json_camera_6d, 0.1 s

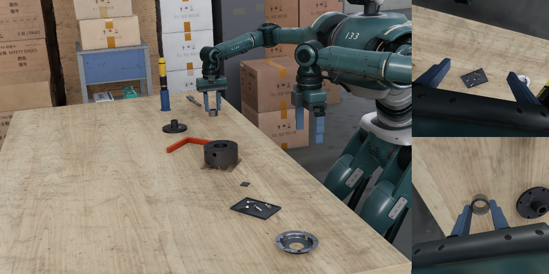R 27 -113 2080, 5 94 33, -97 13 -21, 35. L 273 -14 1416, 5 94 33, 24 31 -92, 110. Base. Camera 660, -6 -94 -32
{"right": {"position": [0.027, -0.113, 2.080], "rotation": [0.242, 0.304, -0.922, -0.969, 0.129, -0.211], "gripper": 0.035}, "left": {"position": [0.273, -0.014, 1.416], "rotation": [0.970, -0.125, 0.206, 0.236, 0.305, -0.923], "gripper": 0.110}, "base": [0.000, 0.000, 0.000]}

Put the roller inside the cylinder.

{"right": {"position": [0.029, -0.102, 2.028], "rotation": [0.242, 0.299, -0.923, -0.969, 0.130, -0.212], "gripper": 0.020}, "left": {"position": [0.272, -0.016, 1.415], "rotation": [0.970, -0.126, 0.207, 0.236, 0.304, -0.923], "gripper": 0.110}, "base": [0.000, 0.000, 0.000]}
